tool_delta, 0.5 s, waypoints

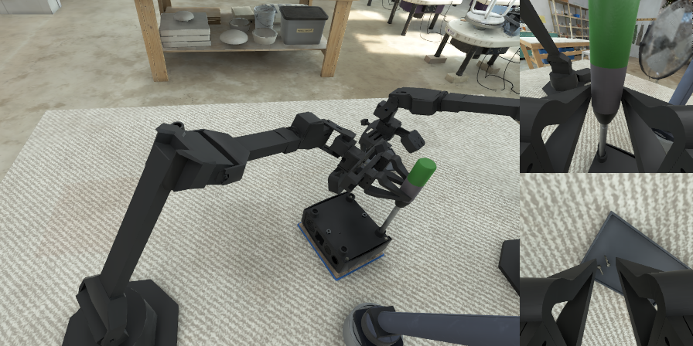R 354 584 645, -5 100 6, 74 -1 67, 22. L 298 410 348, 73 14 -67, -67 -1 -74, 32. Camera 625, 3 73 68, 100 -5 0

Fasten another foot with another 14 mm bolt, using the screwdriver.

R500500500500500500499 L501500498500500501495
